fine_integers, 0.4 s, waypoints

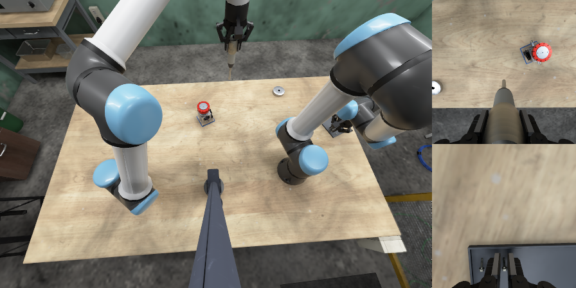R 284 -711 35, 1 1 -100, 94 35 1, 8. L 495 -109 411, 0 0 -100, 0 100 0, 37. Camera -103 -4 839, 38 -2 -92, -6 -100 0
28397,-71123,3531,-17895,-25815,-172,832,49522,-10893,41141,53,31367,38,3730

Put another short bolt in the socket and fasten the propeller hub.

28385,-71149,2872,-17893,-25855,-145,916,49515,-10900,41253,54,31366,40,2780
